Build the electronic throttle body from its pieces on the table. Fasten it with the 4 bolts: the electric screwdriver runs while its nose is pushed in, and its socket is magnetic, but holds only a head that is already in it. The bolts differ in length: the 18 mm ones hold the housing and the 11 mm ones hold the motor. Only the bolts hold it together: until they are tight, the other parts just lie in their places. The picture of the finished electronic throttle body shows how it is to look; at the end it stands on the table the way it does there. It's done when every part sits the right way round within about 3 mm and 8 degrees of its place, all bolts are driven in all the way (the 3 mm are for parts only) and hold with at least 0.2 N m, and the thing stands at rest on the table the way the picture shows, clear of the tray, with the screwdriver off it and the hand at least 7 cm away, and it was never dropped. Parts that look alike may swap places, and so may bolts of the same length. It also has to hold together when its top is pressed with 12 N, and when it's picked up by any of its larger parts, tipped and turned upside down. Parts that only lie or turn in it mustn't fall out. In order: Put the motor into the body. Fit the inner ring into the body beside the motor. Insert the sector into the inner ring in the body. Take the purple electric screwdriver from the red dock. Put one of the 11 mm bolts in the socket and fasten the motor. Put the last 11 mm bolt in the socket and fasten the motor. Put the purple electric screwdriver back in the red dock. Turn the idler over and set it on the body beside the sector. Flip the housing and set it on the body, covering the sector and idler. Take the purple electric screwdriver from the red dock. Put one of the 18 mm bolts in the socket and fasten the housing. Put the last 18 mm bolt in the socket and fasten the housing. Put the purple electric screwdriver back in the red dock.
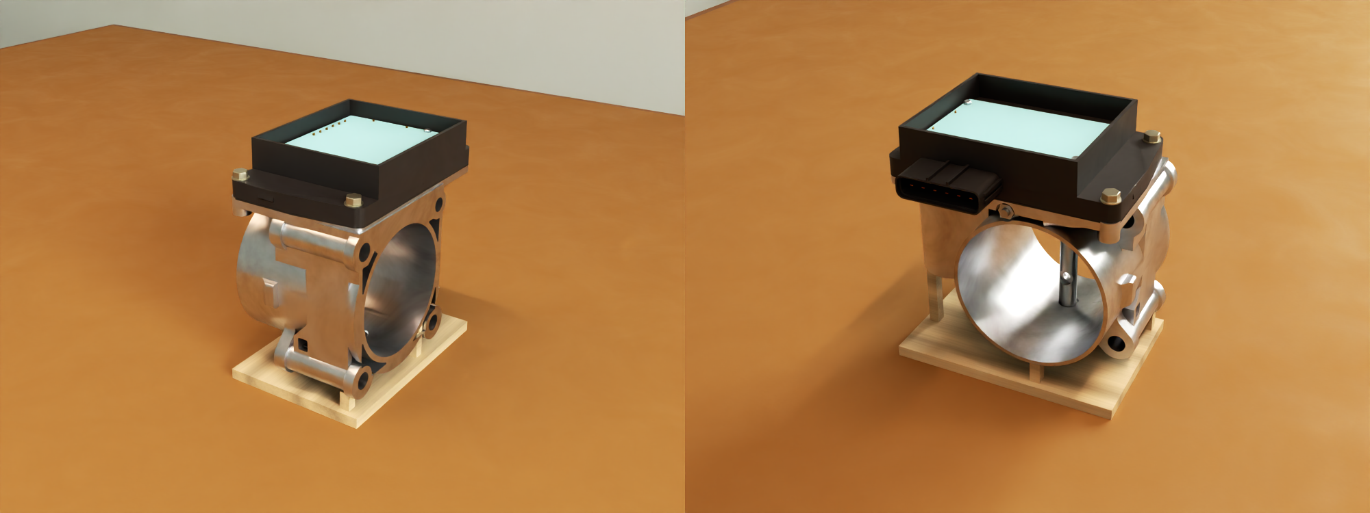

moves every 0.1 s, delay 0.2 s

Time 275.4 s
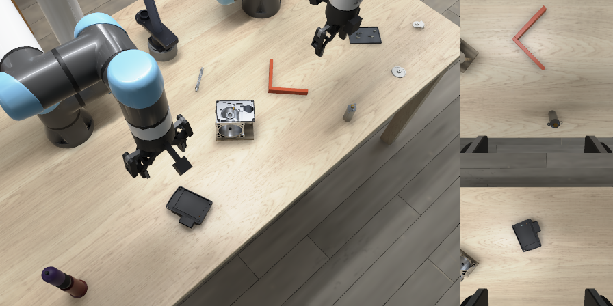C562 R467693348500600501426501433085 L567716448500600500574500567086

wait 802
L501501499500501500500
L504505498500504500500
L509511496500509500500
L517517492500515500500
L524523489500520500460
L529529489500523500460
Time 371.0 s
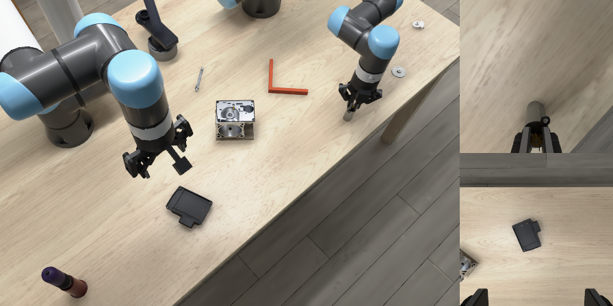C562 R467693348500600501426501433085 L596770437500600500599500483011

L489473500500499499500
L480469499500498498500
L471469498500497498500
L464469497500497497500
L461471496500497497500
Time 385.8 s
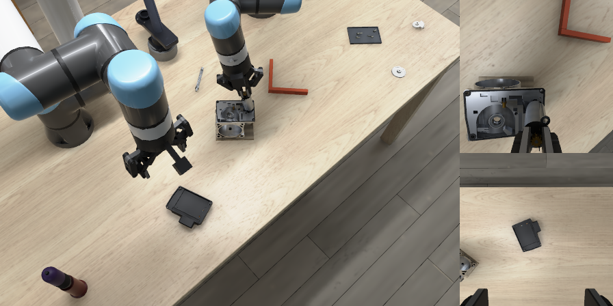C562 R467693348500600501426501433085 L510742428521598500597479506011

L499502500
L500501500
L499501500
hold
L498500500500501501500
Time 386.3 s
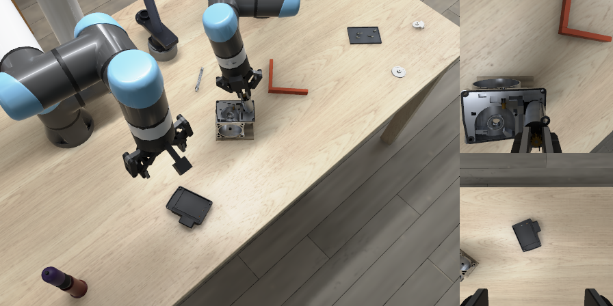C562 R467693348500600501426501433085 L510744427523597500597477507011

L499500500500501503500
L502500500500500505500
L504500500500500507500
L504500499500500507500
L504499499500500507500
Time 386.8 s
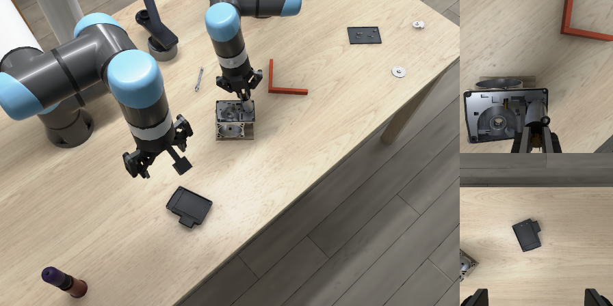C562 R467693348500600501426501433085 L510744427519598500598481506011

L504499499500500507500
L504499500500500507500
L504500500500499506500
L503501500500500505500
L503502500
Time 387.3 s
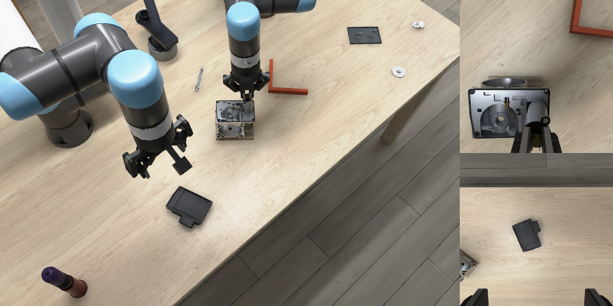C562 R467693348500600501426501433085 L512744427505600500600495506011

L502503500500500501500
L501505500500500499500
L501507501
L500509501501500499500
L500511502
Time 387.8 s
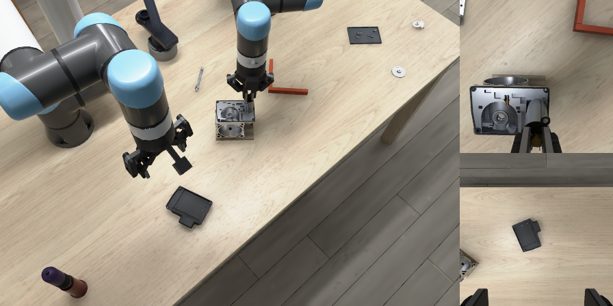C562 R467693348500600501426501433085 L513744427501600499600499506011

L500499500500500500500
L500499501
hold
hold
hold
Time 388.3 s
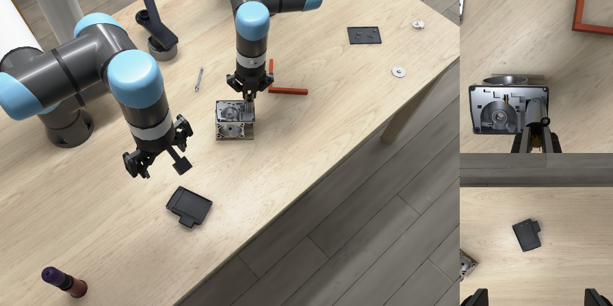C562 R467693348500600501426501433085 L513744427501600499600499506011

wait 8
L500499501501500499500
L500497501
L500495500
L500495499
L500496500
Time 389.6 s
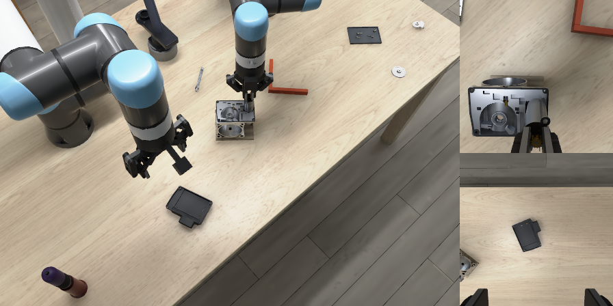C562 R467693348500600501426501433085 L513744427502600499600498506011

L500497500
hold
hold
hold
hold
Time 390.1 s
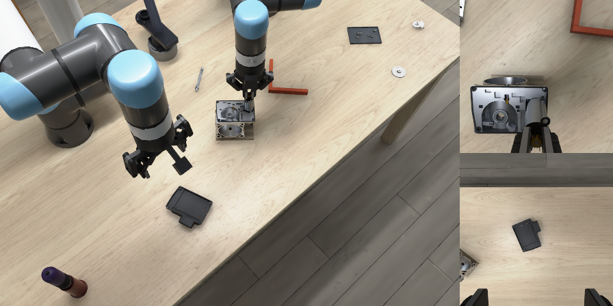C562 R467693348500600501426501433085 L513742427502600500600498506011

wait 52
L499500500499500499500
L498500501498500496500
L497500502498500494500
L497500502498501493500
L496501502498501494500
L496501501498501494500
L496500501498501494500
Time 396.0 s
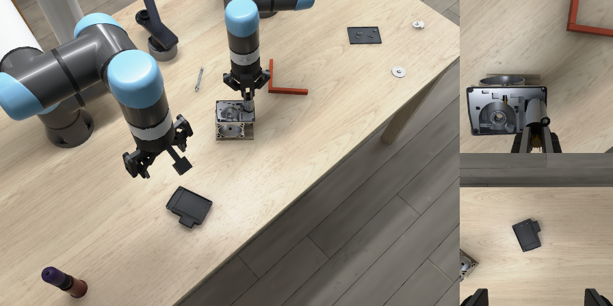C562 R467693348500600501426501433085 L512743427509600497599491506011

L496500502498501494500
L498501501498500496500
L499502500499500498500
L499502500
L498500500
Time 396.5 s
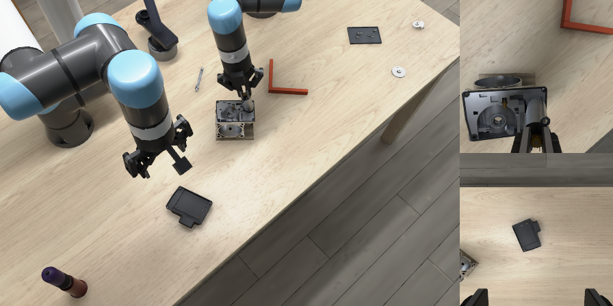C562 R467693348500600501426501433085 L510743428520598493598480504011

L498499500500500501500
L498499500501500502500
L500499500501500504500
L503499500500500506500
L505499500500500507500
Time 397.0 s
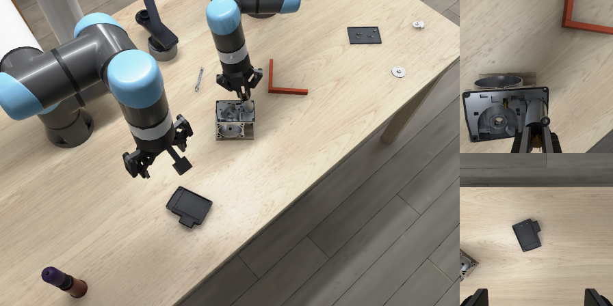C562 R467693348500600501426501433085 L510744428520598493598481504011

L504499500500500507500
L504499499500500507500
L504500499500500506500
L504500500500500506500
L504501500500500506500
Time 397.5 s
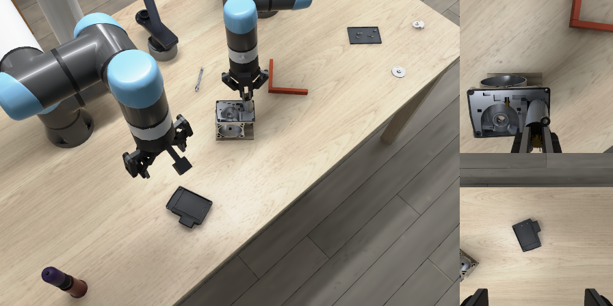C562 R467693348500600501426501433085 L511744428509599493600492504011

L504502500500500505500
L503503500
L502505500
L501506501501500498500
L501508501
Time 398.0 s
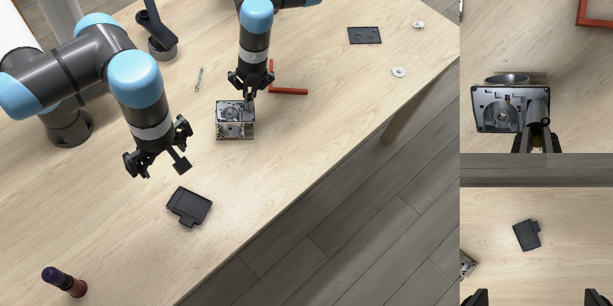C562 R467693348500600501426501433085 L514744427498600493600502504011

L501510501
L500499500500500500500
L501499501
hold
hold
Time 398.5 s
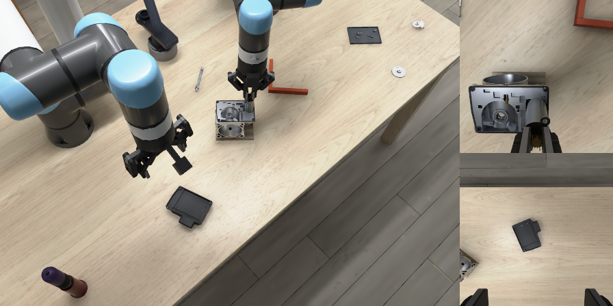C562 R467693348500600501426501433085 L514744427499600493600501504011

hold
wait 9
L500498501
L500497501
L500496500
hold
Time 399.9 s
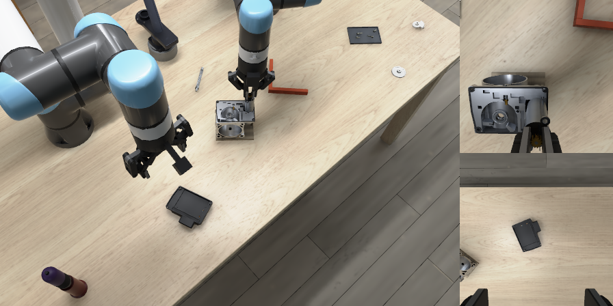C562 R467693348500600501426501433085 L514744428499600493600501504011

L500497500
hold
hold
hold
hold
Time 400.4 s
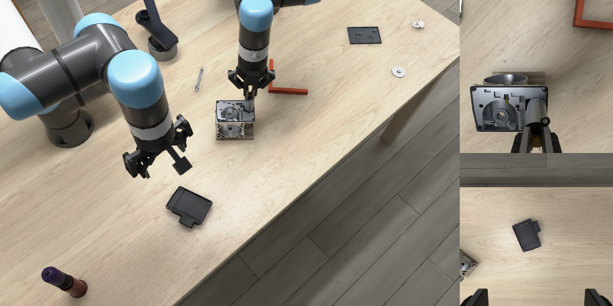C562 R467693348500600501426501433085 L514743428499600493600501504011

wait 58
L499499500500500498500
L498499499500500495500
L496500499500500493500
L495500500499500493500
L495500500499501493500
L495501500499501493500
L496501500499500493500
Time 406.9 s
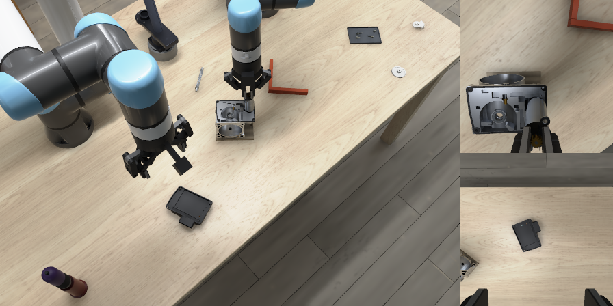C562 R467693348500600501426501433085 L513743427508599493600492504011

L495501501500500493500
L496501501500500494500
L498502500
L500502500
L499501501
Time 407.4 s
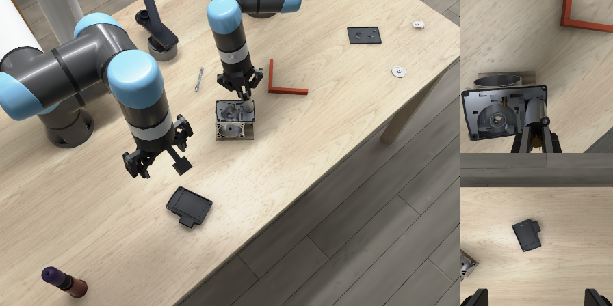C562 R467693348500600501426501433085 L510744427521597492598479503011

hold
L499499500500500502500
L500499500500500504500
L501499500500500505500
L502499500500500506500
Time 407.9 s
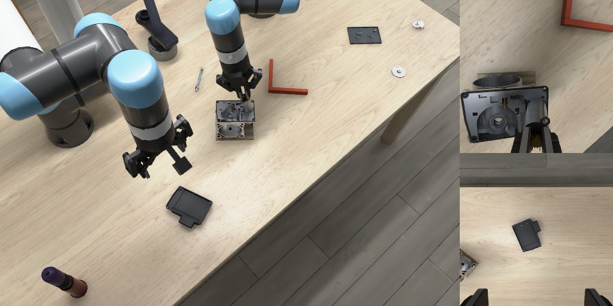C562 R467693348500600501426501433085 L510744428520598492598480503011

L503499500500500507500
L504499499500500508500
L504500499500500508500
L504501499500500507500
L504501500500500506500
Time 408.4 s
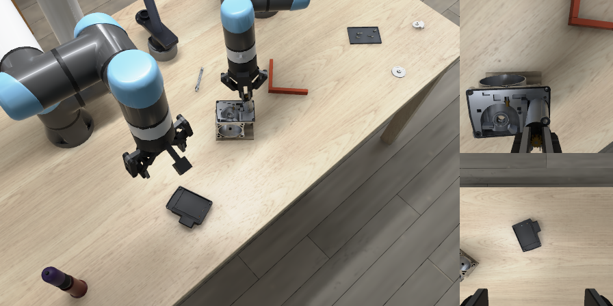C562 R467693348500600501426501433085 L511744428509599492600491503011

L503502500500500505500
L502501500500500503500
L501502500
L501502500500500499500
L501504499500500498500
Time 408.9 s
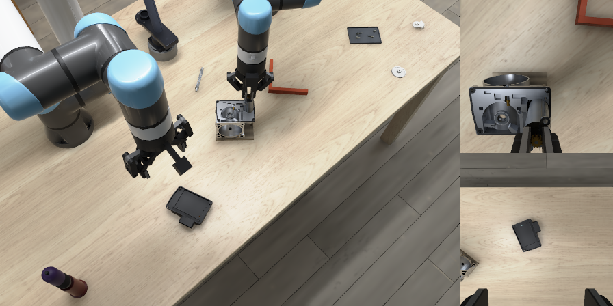C562 R467693348500600501426501433085 L513745427499600492600501503011

L500504499
L500505500
L500505500
L500505500
L500505500
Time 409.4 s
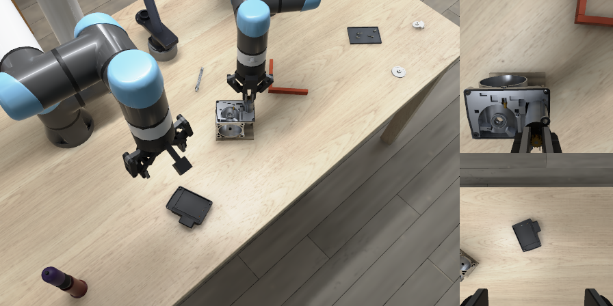C562 R467693348500600501426501433085 L513747427500600492600500503011

L500506500
L499505500
L499504500
L499504500
L500505500
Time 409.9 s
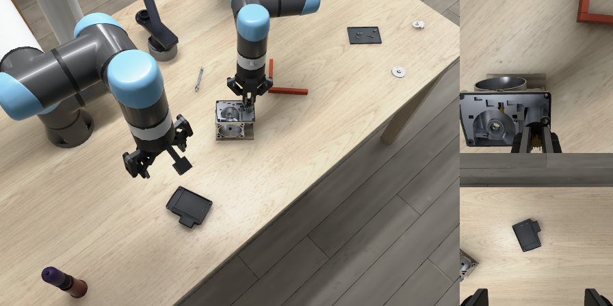C562 R467693348500600501426501433085 L513751427501600492600500503011

L500505500
L500506500500500501500
L500505500500500502500
L500504500501500503500
L501504500501500503500
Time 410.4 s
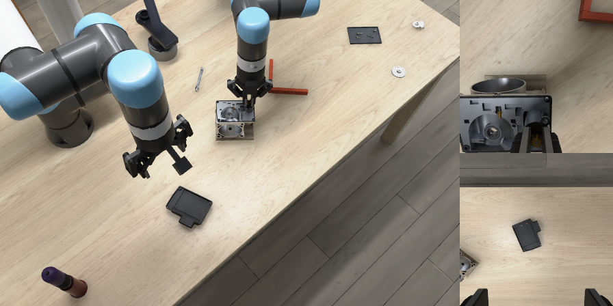C562 R467693348500600501426501433085 L514753427500600492600500503011

L500504499
L500503499500500501500
L500503499
L500503500
L500503500
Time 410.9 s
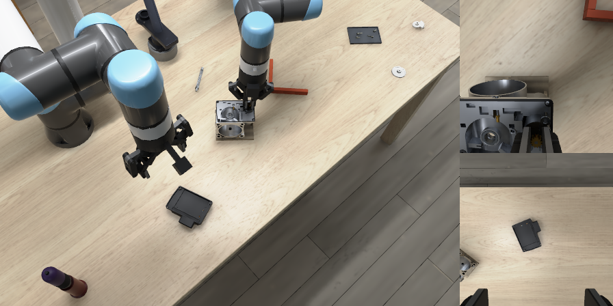C562 R467693348500600501426501433085 L514756427497600493600504503011

L500502500499500499500
L500502500499500498500
L500502500499501497500
L500502500
L500502500500500499500
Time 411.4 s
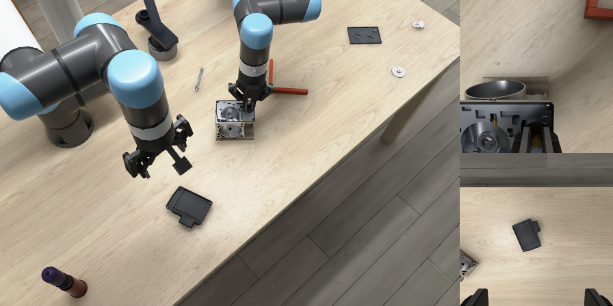C562 R467693348500600501426501433085 L514757427498600492600502503011

L500503500
L500503500
L500503500
hold
L500504500
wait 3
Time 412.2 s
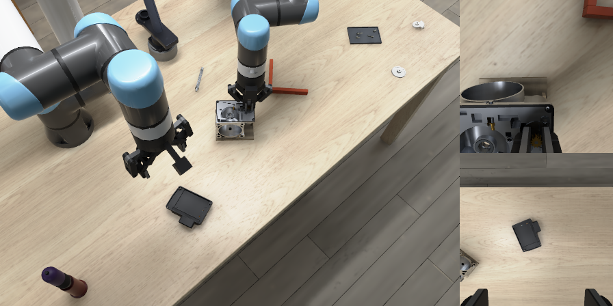C562 R467693348500600501426501433085 L514759427500600492600500502011

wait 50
L499503500501500499500
L499501500502500498500
L499500499502499498500
L500499499502499499500
L500499499500500500500
L501499500497501502500
L501501501
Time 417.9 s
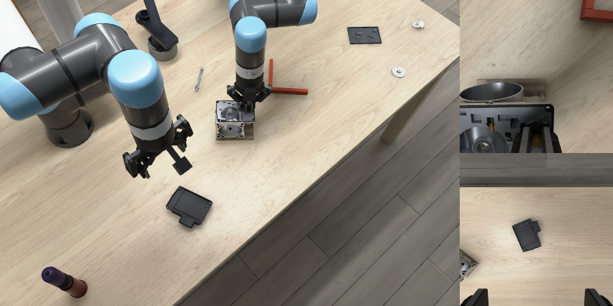C562 R467693348500600501426501433085 L514758427502600495600498503011

L501502500499500501500
hold
hold
hold
hold
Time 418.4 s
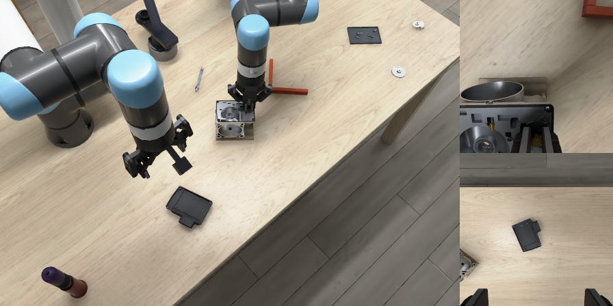C562 R467693348500600501426501433085 L514759427500600492600500502011

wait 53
L501502500500500501500
L501500500500500502500
L501499500500499503500
L502498500500499503500
L501499500500500500500
L499500500500501497500
L499501500500500496500
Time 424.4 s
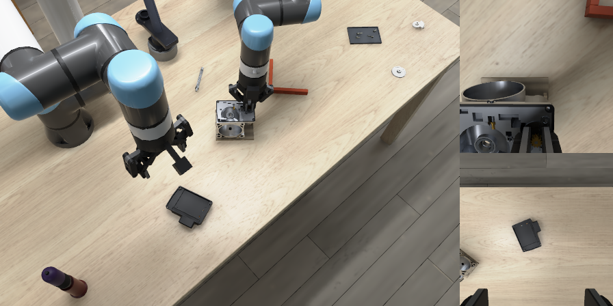C562 R467693348500600501426501433085 L514759427497600492600503503011

L500502500500500498500
L500503500
hold
hold
hold
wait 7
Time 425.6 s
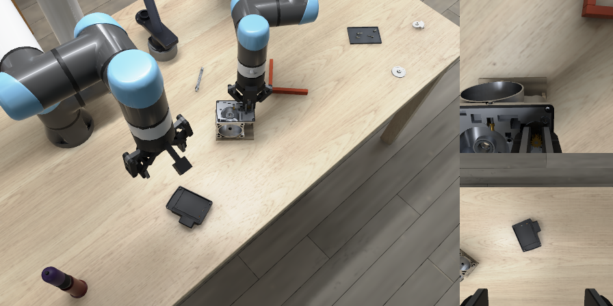C562 R467693348500600501426501433085 L514759427500600492600500502011

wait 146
L500503500500500500514
L500503500500500500511
hold
hold
hold
L500499500
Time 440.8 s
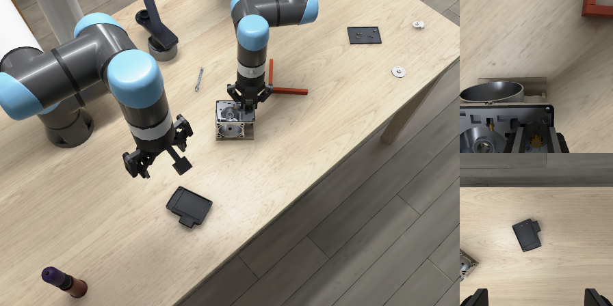C562 R467693348500600501426501433085 L514759427501600492600500502022

L499494501
L498486502
L496479505
L493475511501501500500
L488476518501502500500
L481481528501503500500
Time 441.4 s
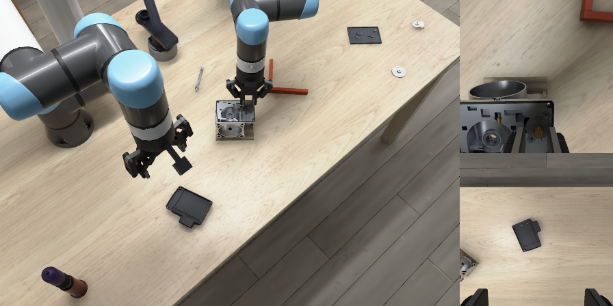C562 R467693348500600501426501433085 L513753428500600492600500502022

L476487536502503500500
L474494539502503500500
L473501540502503499503
L473508541502503499500
L472512541502503500500
